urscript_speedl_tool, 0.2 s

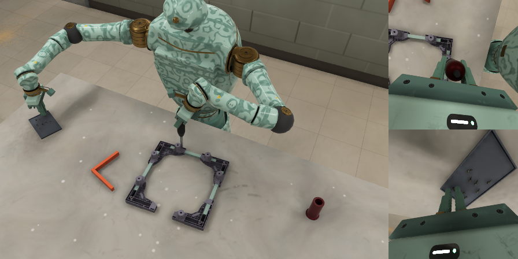R -693 1105 1100, 1 100 0, 6 0 -100, 9. L -58 956 898, -39 90 18, 44 1 90, 32. Base. Camera 1134, 0 74 67, 100 0 0

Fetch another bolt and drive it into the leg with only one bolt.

speedl(in_tool([0.000, 0.000, 0.000, 0.00, 0.00, 0.00]), a=5) # right
rq_move(233) # right
speedl(in_tool([0.000, 0.000, 0.000, 0.00, 0.00, 0.00]), a=5) # left
rq_move(205) # left
set_base([0.000, 0.000, 0.00])
